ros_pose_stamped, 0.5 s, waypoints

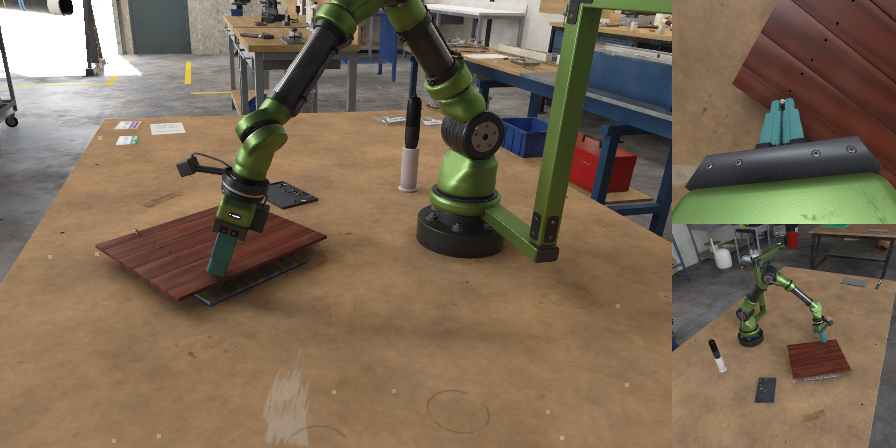R 465 126 56, 33 -7 -94, -19 -98 0, 6. Camera 472 911 459, -22 -89 -40, -97 23 2
pose: {position: {x: 0.4653, y: 0.1259, z: 0.0557}, orientation: {x: 0.981, y: -0.094, z: 0.168, w: 0.018}}
gripper: {position: 0.0061}

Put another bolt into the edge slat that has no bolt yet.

pose: {position: {x: 0.4661, y: 0.1260, z: 0.0519}, orientation: {x: 0.981, y: -0.094, z: 0.169, w: 0.018}}
gripper: {position: 0.0000}
